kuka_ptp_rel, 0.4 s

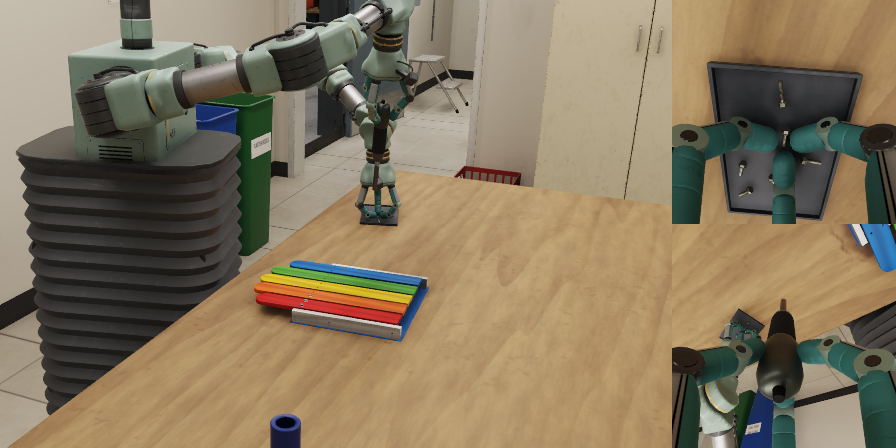R joints 105 5 -79 65 -112 119 15, 531 59 1087, -6 23 -97, -99 -17 2, 28, tips 0 -25 144, 18 10 143, -18 10 143. L joints 95 48 -124 91 -107 67 -121, 522 330 763, 5 -1 -100, -82 -57 -3, 12, tips 0 14 132, 12 -7 133, -12 -7 132. Torso joints 310. Base. Camera 621 -1565 1421, -10 94 -34, 99 12 2

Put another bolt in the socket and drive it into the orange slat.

R: PTP_REL {A1 0.00, A2 0.02, A3 0.01, A4 0.05, A5 0.00, A6 0.00, A7 0.03}
R: GRIP(13.3)
L: PTP_REL {A1 0.24, A2 0.03, A3 0.00, A4 0.04, A5 0.09, A6 0.21, A7 -0.15}
L: GRIP(0.3)
L: SET_thumb({thumb_x 0.0, thumb_y -5.9, thumb_z 0.0})
L: SET_index({index_x -5.6, index_y 3.5, index_z -0.4})
L: SET_middle({middle_x 5.4, middle_y 2.7, middle_z 0.3})
